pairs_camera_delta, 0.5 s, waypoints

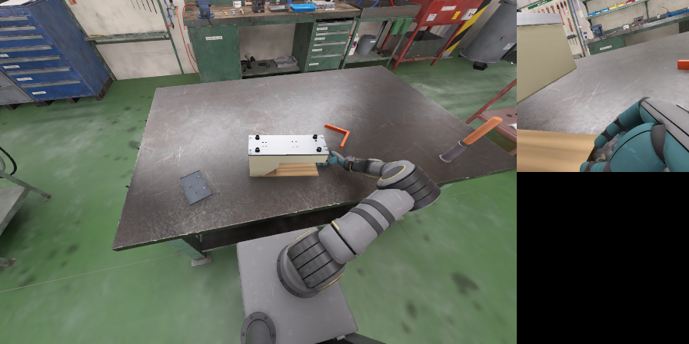R 280 -50 804, -87 31 39, -2 -81 59, 11, tips 13 23 105, 13 56 105, 5 37 63. Base. Camera 1391, 0 -59 -81

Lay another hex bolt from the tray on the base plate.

position x=+0 y=+4 z=+5 grip=-1 thumb thumb_x=+0 thumb_y=+0 thumb_z=+0 index index_x=+0 index_y=+0 index_z=+0 middle middle_x=+0 middle_y=+0 middle_z=-1
